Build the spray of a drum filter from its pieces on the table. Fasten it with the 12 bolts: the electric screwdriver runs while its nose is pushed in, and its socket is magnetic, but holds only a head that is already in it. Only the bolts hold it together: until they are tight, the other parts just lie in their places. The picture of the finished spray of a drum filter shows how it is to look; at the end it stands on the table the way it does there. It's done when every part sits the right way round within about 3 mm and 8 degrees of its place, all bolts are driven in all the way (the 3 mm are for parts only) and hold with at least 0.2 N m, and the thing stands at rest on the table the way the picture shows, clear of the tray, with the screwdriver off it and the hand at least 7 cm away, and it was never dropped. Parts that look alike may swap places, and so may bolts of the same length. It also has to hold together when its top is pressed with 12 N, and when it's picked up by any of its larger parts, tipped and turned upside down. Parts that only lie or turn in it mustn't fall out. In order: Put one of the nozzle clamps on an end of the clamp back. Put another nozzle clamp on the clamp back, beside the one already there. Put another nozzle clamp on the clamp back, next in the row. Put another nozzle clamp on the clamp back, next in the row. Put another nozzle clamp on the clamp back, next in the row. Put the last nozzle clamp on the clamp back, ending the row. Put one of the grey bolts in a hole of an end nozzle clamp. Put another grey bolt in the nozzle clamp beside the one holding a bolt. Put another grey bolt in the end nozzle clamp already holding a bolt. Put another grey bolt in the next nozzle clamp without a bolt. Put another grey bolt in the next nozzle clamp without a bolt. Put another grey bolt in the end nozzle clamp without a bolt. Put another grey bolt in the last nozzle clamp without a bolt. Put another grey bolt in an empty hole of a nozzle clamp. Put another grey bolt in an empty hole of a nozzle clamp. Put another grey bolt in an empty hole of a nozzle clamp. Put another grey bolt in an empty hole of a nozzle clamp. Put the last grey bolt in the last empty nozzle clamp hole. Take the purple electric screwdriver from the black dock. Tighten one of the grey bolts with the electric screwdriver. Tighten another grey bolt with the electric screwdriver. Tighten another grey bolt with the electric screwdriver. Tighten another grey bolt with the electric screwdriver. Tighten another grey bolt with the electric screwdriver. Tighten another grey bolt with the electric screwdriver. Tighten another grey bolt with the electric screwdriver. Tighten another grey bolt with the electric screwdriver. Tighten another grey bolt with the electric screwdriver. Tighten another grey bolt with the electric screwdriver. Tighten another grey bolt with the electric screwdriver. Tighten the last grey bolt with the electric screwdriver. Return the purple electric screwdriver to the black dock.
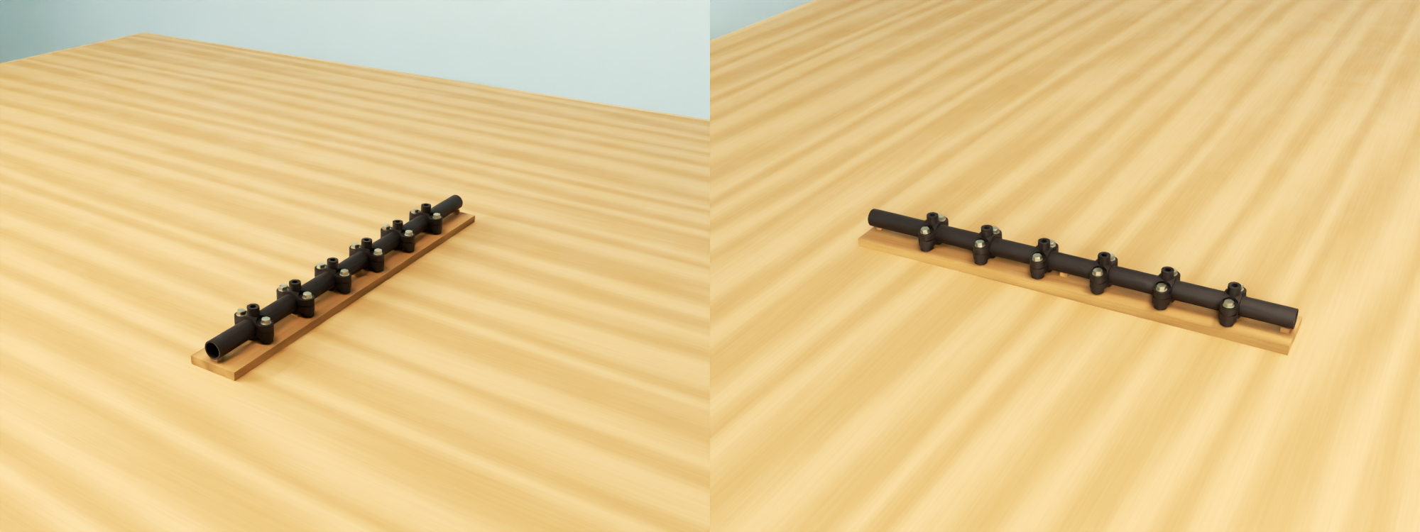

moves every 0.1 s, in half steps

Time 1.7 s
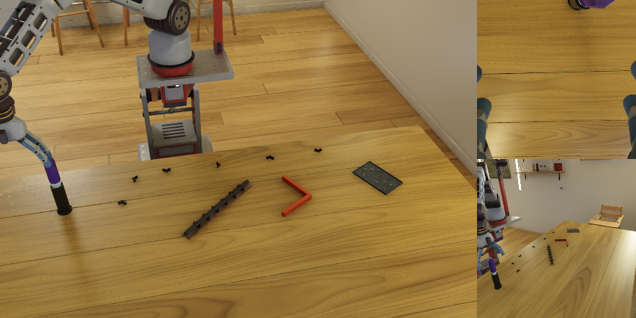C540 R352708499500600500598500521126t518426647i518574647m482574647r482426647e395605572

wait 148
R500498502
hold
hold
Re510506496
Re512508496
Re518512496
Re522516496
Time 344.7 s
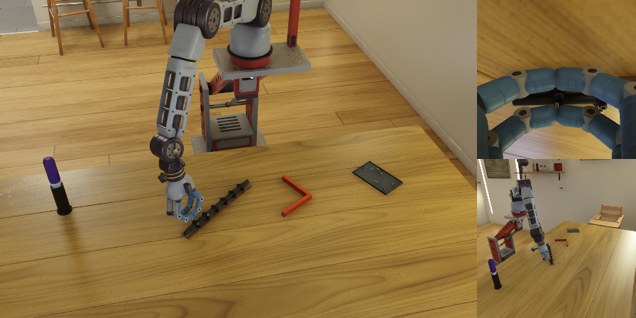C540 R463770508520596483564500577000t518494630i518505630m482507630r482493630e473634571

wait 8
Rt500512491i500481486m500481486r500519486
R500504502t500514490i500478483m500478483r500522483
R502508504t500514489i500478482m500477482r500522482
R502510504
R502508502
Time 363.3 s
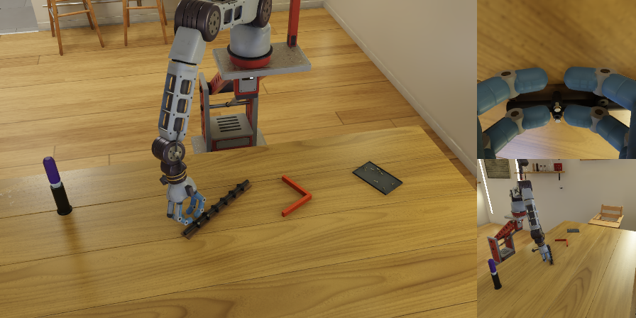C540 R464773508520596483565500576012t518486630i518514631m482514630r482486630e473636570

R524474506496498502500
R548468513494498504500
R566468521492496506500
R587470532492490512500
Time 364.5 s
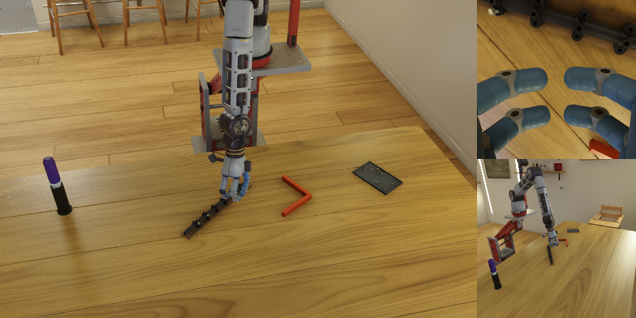C540 R500762521500597474539524589012t518486630i518514631m482514630r482486630e503614572

R516498508500492506500
R518500508500492508500
R518500508498492506500
R522500506498492506500
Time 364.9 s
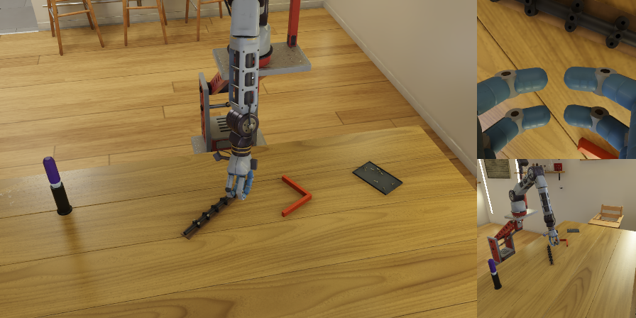C540 R503762523497596474533526591012t518486630i518514631m482514630r482486630e507613572

R522500506498492506500
R524498508496490508500
R550496517494480516500
R586494528492466526500
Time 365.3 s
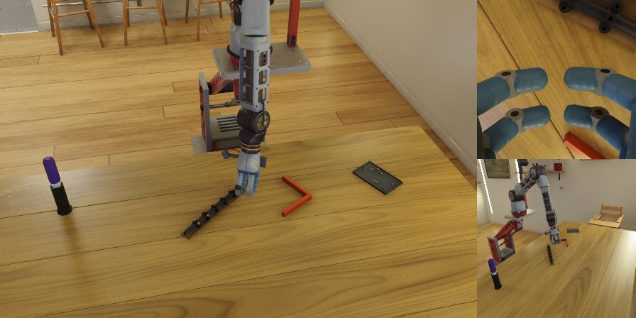C540 R511761525491595470520531593012t518486630i518514631m482514630r482486630e513612572

R609492536489460534500
R613490538489460538500
R613490538489462540500
R611492536489466540500
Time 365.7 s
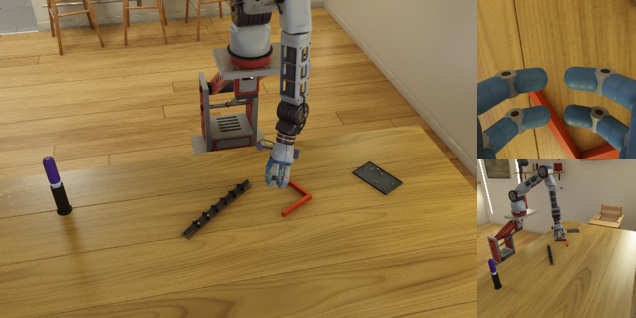C540 R533759532477588459485539591012t518486630i518514631m482514630r482486630e538611576

R611496534487470542500
R611498534487472546500
R613500536489474548500
R611498538489478546500
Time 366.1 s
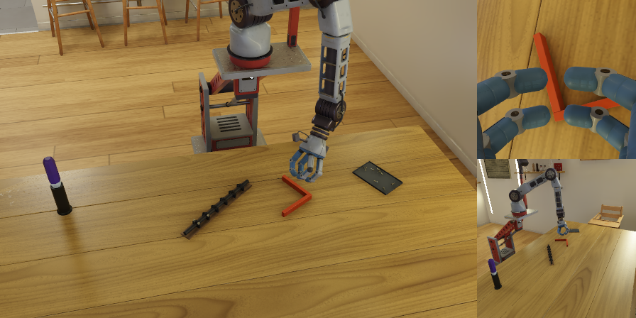C540 R555758539460575446457536583012t518486630i518514631m482514630r482486630e566617586

R611500540489482544500
R611502544487488544500
R613504544489494542500
R613506544491500538500
